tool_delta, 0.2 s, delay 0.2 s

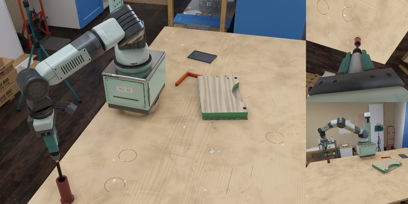R -343 723 801, 5 100 1, 17 0 -98, 32. Camera 1749, -3 58 81, 100 5 0

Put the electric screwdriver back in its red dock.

R499501510500500500468
